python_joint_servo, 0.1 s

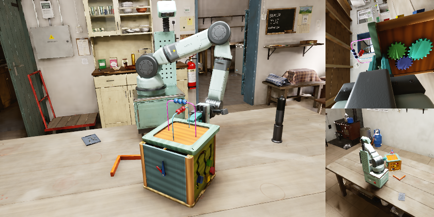R joints -67 64 -12 126 -76 76 -83, 349 86 190, 72 -69 0, 0 1 -100, 14. Camera 1130 -139 536, -94 14 -33, 16 98 -6
arm.servo_j([-1.176, 1.109, -0.217, 2.203, -1.320, 1.333, -1.455])
arm.gripper.move(0.014)

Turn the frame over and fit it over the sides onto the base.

arm.servo_j([-1.180, 1.080, -0.222, 2.220, -1.322, 1.340, -1.464])
arm.gripper.move(0.000)
